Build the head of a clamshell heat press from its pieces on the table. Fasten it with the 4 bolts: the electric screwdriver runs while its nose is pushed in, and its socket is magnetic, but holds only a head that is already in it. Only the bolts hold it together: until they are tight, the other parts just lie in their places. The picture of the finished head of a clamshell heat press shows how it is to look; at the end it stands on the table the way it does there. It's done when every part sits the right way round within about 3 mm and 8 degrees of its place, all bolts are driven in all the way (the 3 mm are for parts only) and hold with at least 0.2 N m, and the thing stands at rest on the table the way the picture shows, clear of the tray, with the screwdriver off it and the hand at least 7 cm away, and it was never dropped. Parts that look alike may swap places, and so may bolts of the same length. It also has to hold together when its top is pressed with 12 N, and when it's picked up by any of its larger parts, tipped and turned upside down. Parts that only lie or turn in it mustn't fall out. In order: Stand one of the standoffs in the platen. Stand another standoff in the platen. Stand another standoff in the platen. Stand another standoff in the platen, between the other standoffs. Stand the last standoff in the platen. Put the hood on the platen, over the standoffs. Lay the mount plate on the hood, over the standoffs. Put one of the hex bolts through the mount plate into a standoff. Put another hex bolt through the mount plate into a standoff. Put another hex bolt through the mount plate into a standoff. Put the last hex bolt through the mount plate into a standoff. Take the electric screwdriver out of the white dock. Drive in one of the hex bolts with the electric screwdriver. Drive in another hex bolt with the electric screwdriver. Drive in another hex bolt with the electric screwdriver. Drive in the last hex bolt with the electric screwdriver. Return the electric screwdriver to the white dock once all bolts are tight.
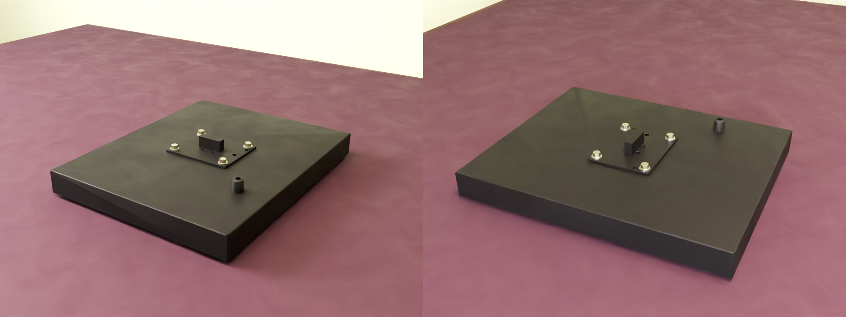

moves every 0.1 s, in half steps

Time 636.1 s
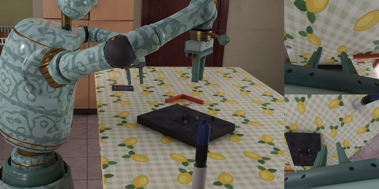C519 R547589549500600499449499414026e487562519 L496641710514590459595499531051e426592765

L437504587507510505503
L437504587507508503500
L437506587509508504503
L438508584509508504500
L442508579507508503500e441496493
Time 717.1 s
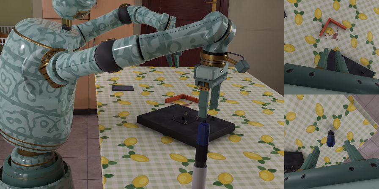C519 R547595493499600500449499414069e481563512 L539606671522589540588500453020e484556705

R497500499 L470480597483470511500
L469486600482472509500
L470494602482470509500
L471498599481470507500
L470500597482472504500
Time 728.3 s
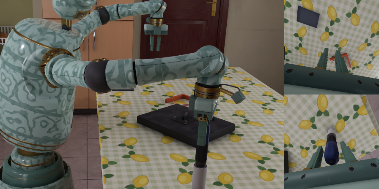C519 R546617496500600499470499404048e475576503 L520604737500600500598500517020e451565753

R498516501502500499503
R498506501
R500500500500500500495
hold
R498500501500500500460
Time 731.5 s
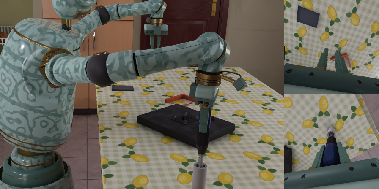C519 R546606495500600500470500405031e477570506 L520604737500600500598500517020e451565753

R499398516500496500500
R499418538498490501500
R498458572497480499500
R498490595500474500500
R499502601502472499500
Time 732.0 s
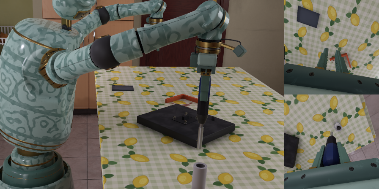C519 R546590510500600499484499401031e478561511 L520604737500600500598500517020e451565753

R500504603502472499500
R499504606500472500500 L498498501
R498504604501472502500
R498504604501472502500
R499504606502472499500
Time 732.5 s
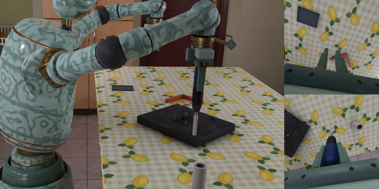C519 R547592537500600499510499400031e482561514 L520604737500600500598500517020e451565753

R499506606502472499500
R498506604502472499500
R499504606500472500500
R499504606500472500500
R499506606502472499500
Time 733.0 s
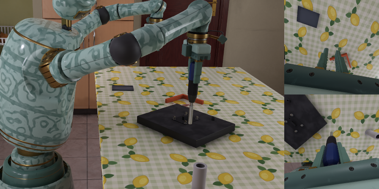C519 R547594566500600499535499406031e491560525 L520604737500600500598500517020e451565753

R500506605502472499500
R500504605500472500500
R500506603500472500500
R497510597502474499500
R497512584502476499500
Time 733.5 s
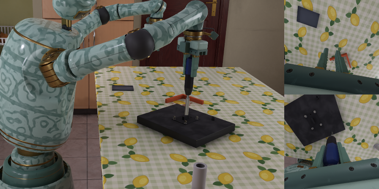C519 R547597594500600499558499419031e500560541 L520604737500600500598500517020e451565753

R499516570502480499500
R500520554502486499500
R500530536500490500500e515526522
R499532521500494500500
R500524509
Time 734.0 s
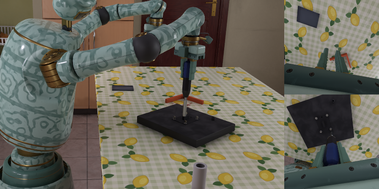C519 R547604607500600499568499427031e505565550 L520604737500600500598500517020e451565753

R498510501
hold
hold
hold
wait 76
R499500503
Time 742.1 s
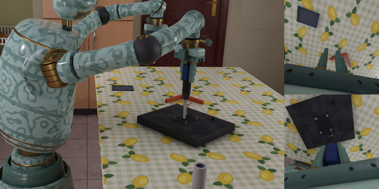C519 R547606607500600499568499427031e505566550 L520604737500600500598500517020e451565753

R503502505
R505504506
R504504504
R504502504
R503502505
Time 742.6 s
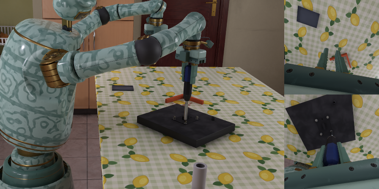C519 R549608608500600499568500427031e506567551 L520604737500600500598500517020e451565753

R500502504
R498502501
R497502499
R499504498
R500504500
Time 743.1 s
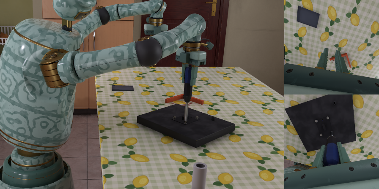C519 R549609609500600499568499427031e506568552 L520604737500600500598500517020e451565753

R498504501
R498502501
R497502499
R499504498
hold
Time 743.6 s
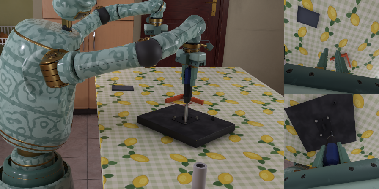C519 R549610609500600499568499427031e506568551 L520604737500600500598500517020e451565753

R500504500
R498506501
hold
hold
hold
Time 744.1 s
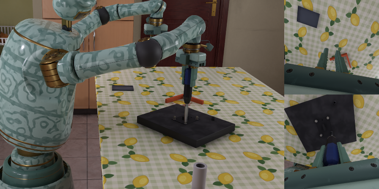C519 R549611609500600499568499427031e506568552 L520604737500600500598500517020e451565753

R499506498
hold
hold
hold
hold
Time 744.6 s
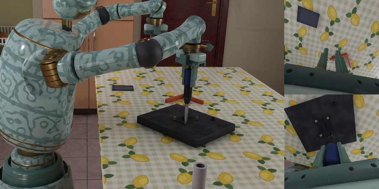C519 R549611609500600499568499427031e506569551 L520604737500600500598500517020e451565753

R500506500
hold
hold
hold
R499506498
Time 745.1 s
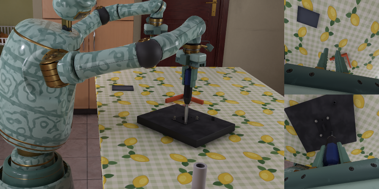C519 R549611609500600499568499427031e507569551 L520604737500600500598500517020e451565753

hold
hold
R498506501
hold
hold
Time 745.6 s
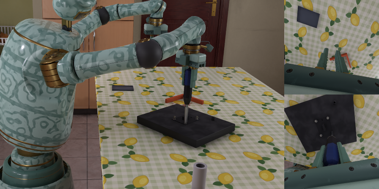C519 R549612609500600499568499427031e507569551 L520604737500600500598500517020e451565753

R499506498
hold
hold
hold
hold
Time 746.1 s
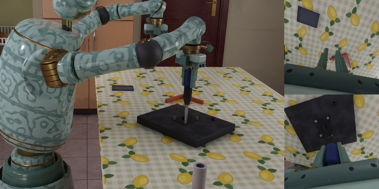C519 R549612609500600500568499427031e507569551 L520604737500600500598500517020e451565753

R500506500
hold
hold
hold
hold
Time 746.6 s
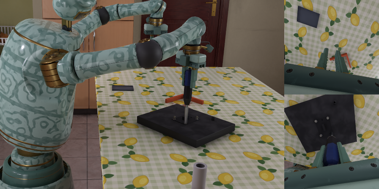C519 R549612609500600499568499427031e507569551 L520604737500600500598500517020e451565753

hold
hold
hold
hold
hold
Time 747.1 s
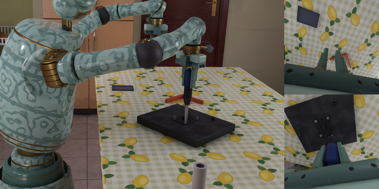C519 R549612609500600499568499427031e507569551 L520604737500600500598500517020e451565753

R499506498
hold
hold
hold
hold
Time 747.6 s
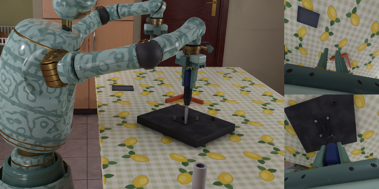C519 R549612609500600500568500427031e507570551 L520604737500600500598500517020e451565753

hold
R498504501
hold
R500504500
hold
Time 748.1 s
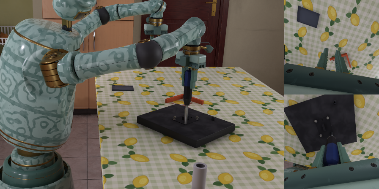C519 R549612609500600499568499427031e507569551 L520604737500600500598500517020e451565753

hold
R500506500
hold
hold
hold
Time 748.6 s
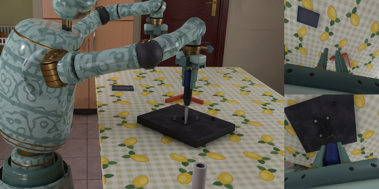C519 R549613609500600499568499427031e507570551 L520604737500600500598500517020e451565753

hold
hold
hold
hold
R500506500
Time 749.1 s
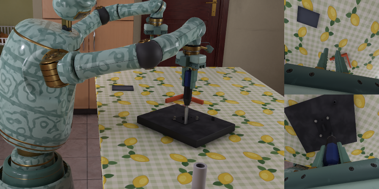C519 R549613609500600499568499427031e507570551 L520604737500600500598500517020e451565753

hold
hold
R499506498
hold
hold
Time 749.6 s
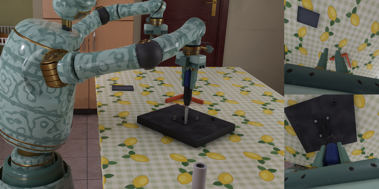C519 R549613609500600500568500427031e507570551 L520604737500600500598500517020e451565753

R500506500
hold
hold
hold
hold
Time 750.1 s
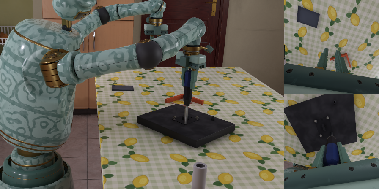C519 R549613609500600499568499427031e507570551 L520604737500600500598500517020e451565753

hold
hold
hold
hold
hold
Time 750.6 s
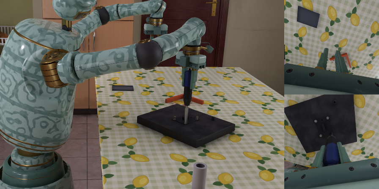C519 R549613609500600499568499427031e507570551 L520604737500600500598500517020e451565753

hold
hold
hold
hold
hold
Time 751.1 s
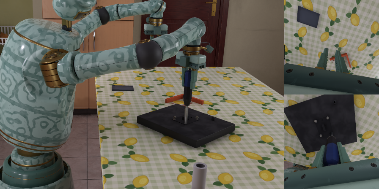C519 R549613609500600499568499427031e507570551 L520604737500600500598500517020e451565753

hold
hold
hold
hold
hold
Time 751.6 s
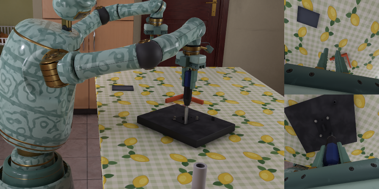C519 R549613609500600499568499427031e507570551 L520604737500600500598500517020e451565753

hold
hold
hold
hold
hold
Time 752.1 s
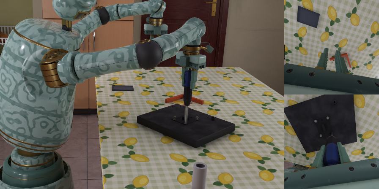C519 R549613609500600499568499427031e507570551 L520604737500600500598500517020e451565753

hold
hold
hold
hold
hold
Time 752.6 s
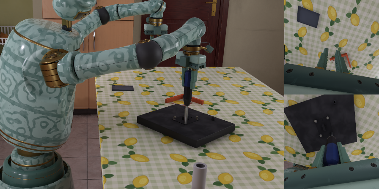C519 R549613609500600499568499427031e507570551 L520604737500600500598500517020e451565753

hold
hold
hold
hold
hold
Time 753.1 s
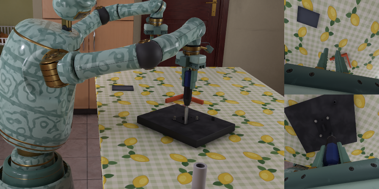C519 R549613609500600499568499427031e507570551 L520604737500600500598500517020e451565753

hold
hold
hold
hold
hold
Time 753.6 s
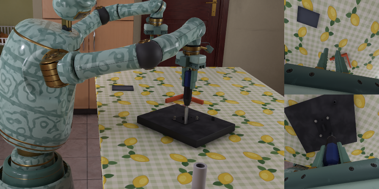C519 R549613609500600499568499427031e507570551 L520604737500600500598500517020e451565753

hold
hold
hold
hold
hold
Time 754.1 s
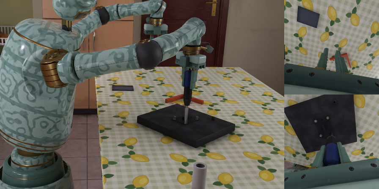C519 R549613609500600499568499427031e507570551 L520604737500600500598500517020e451565753

hold
hold
hold
hold
hold
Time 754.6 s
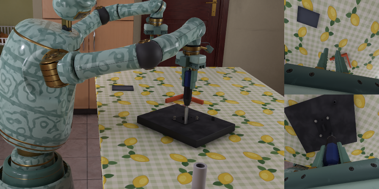C519 R549613609500600499568499427031e507570551 L520604737500600500598500517020e451565753

hold
hold
hold
hold
hold
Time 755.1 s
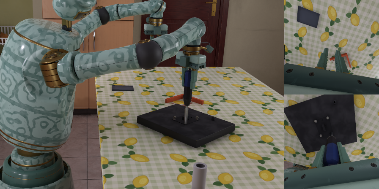C519 R549613609500600499568499427031e507570551 L520604737500600500598500517020e451565753

hold
hold
hold
hold
hold
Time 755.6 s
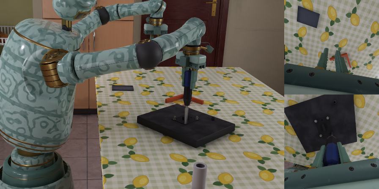C519 R549613609500600499568499427031e507570551 L520604737500600500598500517020e451565753

hold
hold
hold
hold
hold
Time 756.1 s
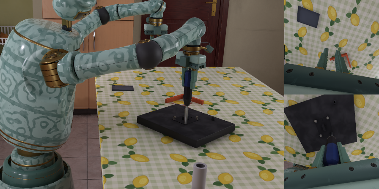C519 R549613609500600499568499427031e507570551 L520604737500600500598500517020e451565753

hold
hold
hold
hold
hold
